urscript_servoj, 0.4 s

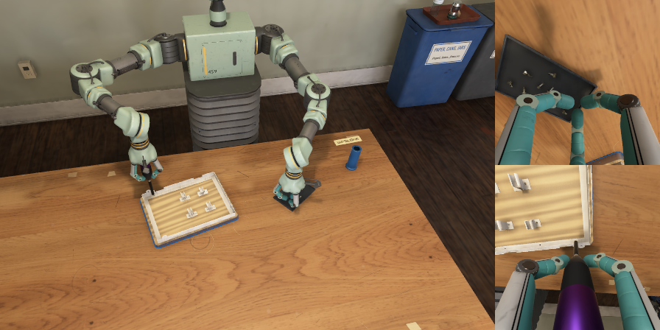R joints 103 54 -107 97 -115 101 -57, 506 -343 139, -1 -2 -100, -39 -92 3, 24, tips 0 -22 144, 17 9 144, -17 9 144. L joints 82 19 -95 56 -121 96 15, 631 162 26, -1 0 -100, 99 11 -1, 12, tips 0 14 133, 12 -7 133, -12 -7 132. Torso joints 300. Base. Camera 1464 -190 1165, -67 15 -73, 20 98 2
servoj([1.8052, 0.9432, -1.8713, 1.6925, -2.0118, 1.7646, -0.9933]) # right
rq_move(211) # right
set_thumb([0.000, -0.022, 0.144]) # right
set_index([0.017, 0.009, 0.144]) # right
set_middle([-0.017, 0.009, 0.144]) # right
servoj([1.4387, 0.3318, -1.6508, 0.9845, -2.1172, 1.6768, 0.2599]) # left
rq_move(233) # left
set_thumb([0.000, 0.014, 0.133]) # left
set_index([0.012, -0.007, 0.133]) # left
set_middle([-0.012, -0.007, 0.132]) # left
set_torso([0.300])
set_base([0.000, 0.000, 0.0000])

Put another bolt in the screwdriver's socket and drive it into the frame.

servoj([1.8602, 0.9325, -1.8728, 1.6797, -1.9979, 1.8218, -1.0264]) # right
rq_move(238) # right
set_thumb([0.002, 0.003, 0.130]) # right
set_index([-0.016, -0.011, 0.116]) # right
set_middle([0.005, -0.006, 0.128]) # right
servoj([1.4382, 0.3320, -1.6506, 0.9841, -2.1175, 1.6759, 0.2598]) # left
set_middle([-0.012, -0.007, 0.133]) # left
set_base([0.000, 0.000, -0.0006])
